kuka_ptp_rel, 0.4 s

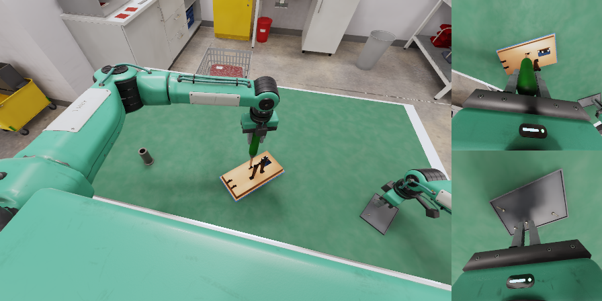R joints 47 65 -79 81 -104 60 153, 523 -531 31, 0 0 -100, -70 72 0, 10. L joints 79 20 -91 96 77 -86 97, 560 9 238, 3 0 -100, 34 -94 1, 33. Torso joints 753. Base. Camera 126 14 773, 56 14 -82, 23 -97 0

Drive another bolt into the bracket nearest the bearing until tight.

R: PTP_REL {A1 -0.32, A2 -0.69, A3 0.07, A4 -1.04, A5 0.01, A6 -0.80, A7 -0.39}
L: GRIP(23.5)
